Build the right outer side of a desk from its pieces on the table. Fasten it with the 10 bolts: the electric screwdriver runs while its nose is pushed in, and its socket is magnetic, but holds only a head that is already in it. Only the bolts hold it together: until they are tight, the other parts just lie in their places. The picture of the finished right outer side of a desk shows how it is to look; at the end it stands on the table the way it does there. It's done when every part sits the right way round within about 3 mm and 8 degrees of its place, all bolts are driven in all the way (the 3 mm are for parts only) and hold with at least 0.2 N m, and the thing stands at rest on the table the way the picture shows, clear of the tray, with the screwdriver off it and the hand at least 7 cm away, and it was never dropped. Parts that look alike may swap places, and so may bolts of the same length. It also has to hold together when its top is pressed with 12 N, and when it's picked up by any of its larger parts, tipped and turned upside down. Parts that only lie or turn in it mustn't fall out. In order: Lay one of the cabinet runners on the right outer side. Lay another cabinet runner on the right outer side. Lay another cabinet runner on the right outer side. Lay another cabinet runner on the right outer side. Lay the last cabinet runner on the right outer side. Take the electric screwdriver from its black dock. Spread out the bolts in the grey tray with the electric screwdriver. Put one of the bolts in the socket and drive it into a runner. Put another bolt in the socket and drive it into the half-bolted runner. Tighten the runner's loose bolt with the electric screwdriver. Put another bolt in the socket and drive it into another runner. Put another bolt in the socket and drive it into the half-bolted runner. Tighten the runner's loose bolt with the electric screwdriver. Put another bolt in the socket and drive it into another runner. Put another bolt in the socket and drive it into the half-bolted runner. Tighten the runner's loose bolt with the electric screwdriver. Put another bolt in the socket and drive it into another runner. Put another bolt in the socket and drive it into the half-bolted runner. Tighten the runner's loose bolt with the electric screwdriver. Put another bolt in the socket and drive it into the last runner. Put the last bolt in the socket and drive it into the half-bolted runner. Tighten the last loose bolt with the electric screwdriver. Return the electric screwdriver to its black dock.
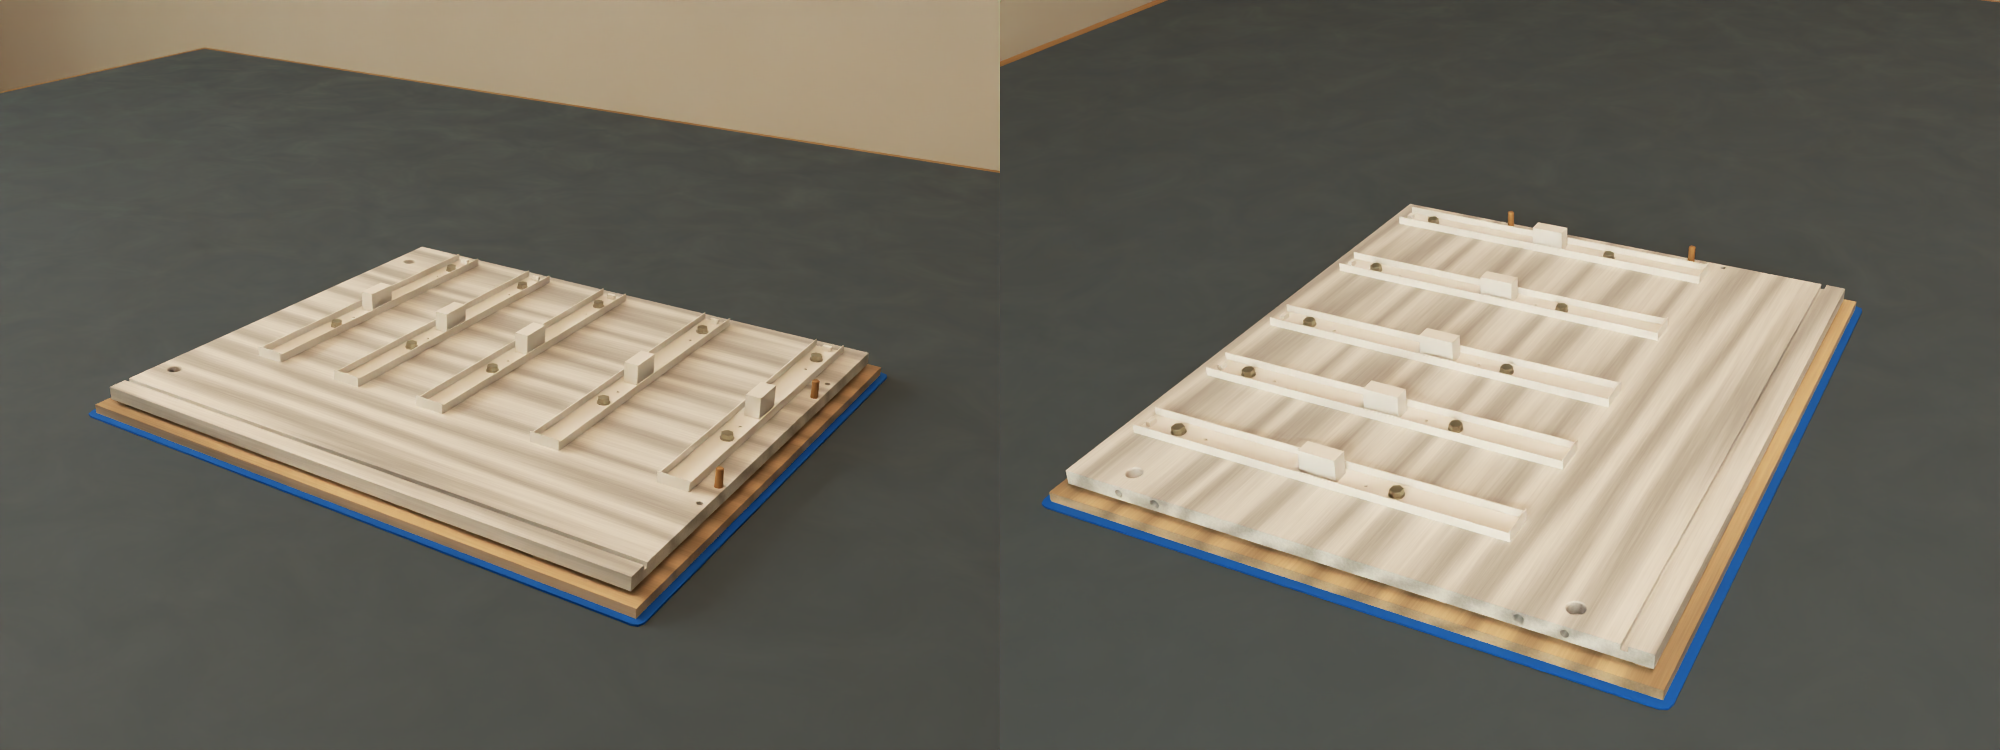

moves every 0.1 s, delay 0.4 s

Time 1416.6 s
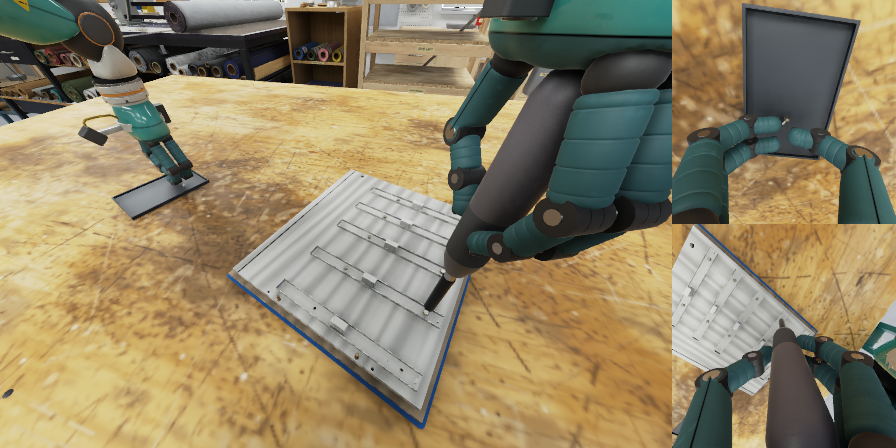C545 R525528279500600494517494402021t500482643i512521646m488518646e593446265 L416566349500600500416500554007t500512629i512489631m488489631e386475288 E515545

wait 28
Rt500522490
hold
hold
hold
hold
Rm500486495
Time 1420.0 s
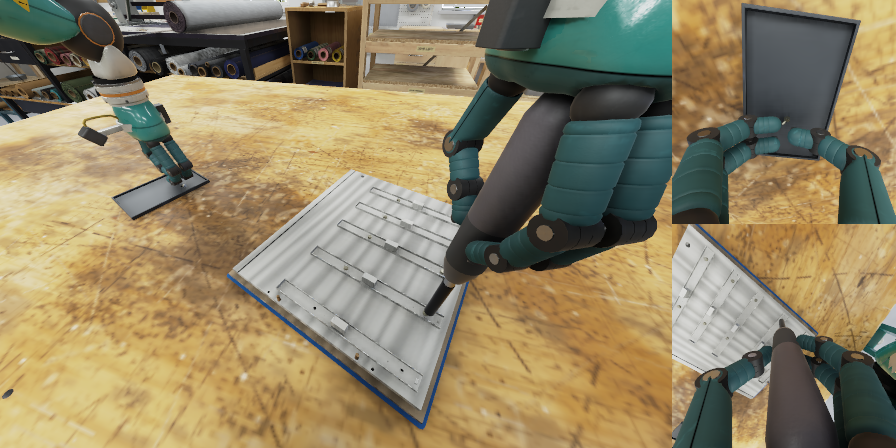C545 R525529279501600494517494402021t500482643i512521646m488518645e594447265 L416566349500600500416500554007t500512629i512489631m488489631e386475288 E515545

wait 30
R499500500
R499501501
R499502501
hold
R500501500
R500501500
R499501500
R499502500
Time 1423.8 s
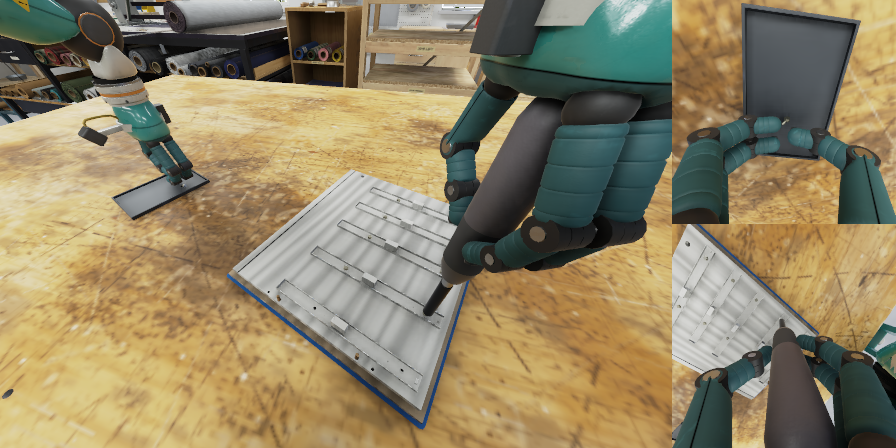C545 R525530279501600494517494402021t500482643i512521646m488518646e593448265 L416566349500600500416500554007t500512629i512489631m488489631e386475288 E515545

R500503499
R500504499
R501505499
R502506499
R502507499
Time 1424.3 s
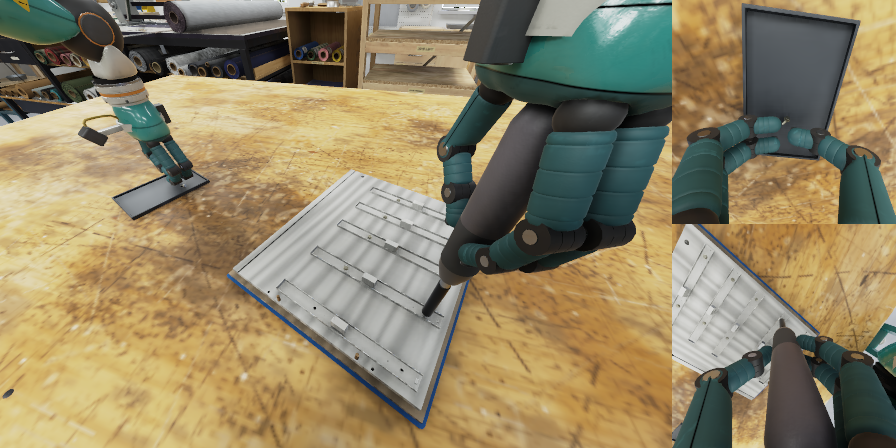C545 R525531280501600494517494402021t500482643i512521645m488518646e593448265 L416566349500600500416500554007t500512629i512489631m488489631e386475288 E515545

hold
R501504499
hold
hold
hold
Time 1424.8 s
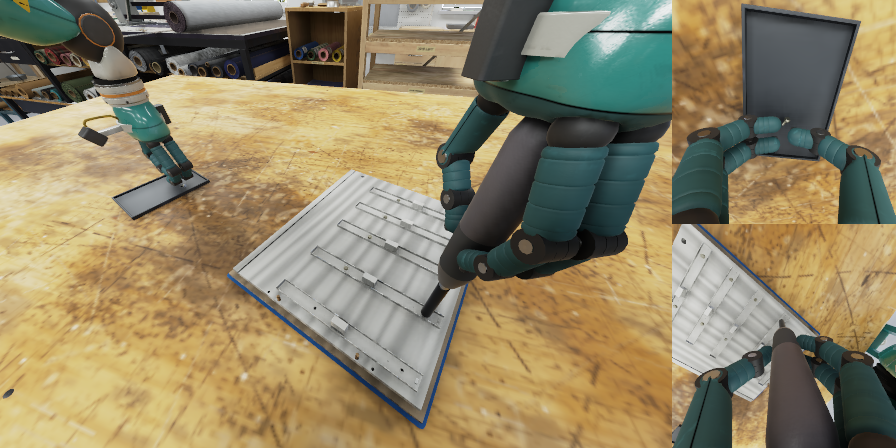C545 R525532279500600494517494402021t500482643i512521645m488518646e593449265 L416566349500600500416500554007t500512629i512489631m488489631e386475288 E515545

R501504500
hold
hold
hold
hold
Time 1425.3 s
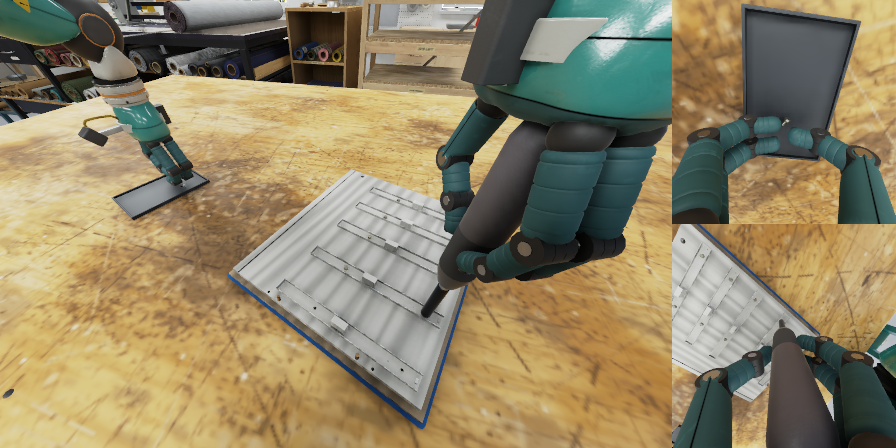C545 R525532279500600494517494402021t500482643i512521645m488518646e593449265 L416566349500600500416500554007t500512629i512489631m488489631e386475288 E515545

R501502500
R500500500
R500499501
hold
hold
